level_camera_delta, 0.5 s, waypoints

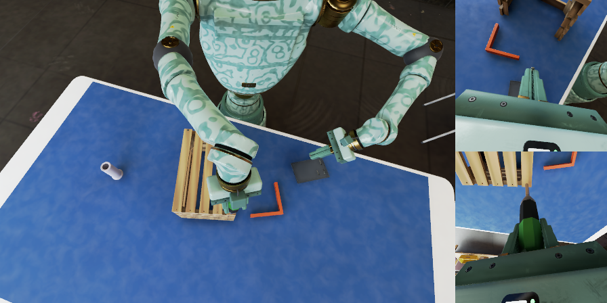R 29 551 91, 6 96 -29, 98 0 22, 34. L 328 722 300, -70 71 -9, -14 -1 99, 2. Base. Camera 910, 2 92 40, 100 -2 0

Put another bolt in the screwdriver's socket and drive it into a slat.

R500468500500500500490 L500500500500500500499 B500500500
